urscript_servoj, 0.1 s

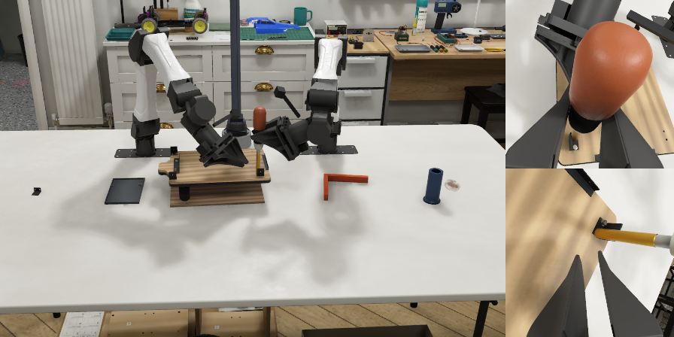R joints 30 11 109 21 66 72, 383 8 118, 29 64 -71, 43 58 69, 16. L joints 13 23 86 64 27 99, 404 42 209, -16 -88 -45, -99 16 4, 29. Camera 1876 -40 835, -90 5 -44, 5 100 0
servoj([0.5166, 0.1936, 1.9075, 0.3685, 1.1434, 1.2482]) # right
rq_move(199) # right
servoj([0.2341, 0.4098, 1.5077, 1.1214, 0.4711, 1.7307]) # left
rq_move(156) # left

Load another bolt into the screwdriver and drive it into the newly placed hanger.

rq_move(225) # right
servoj([0.2345, 0.4094, 1.5077, 1.1212, 0.4719, 1.7307]) # left
rq_move(190) # left
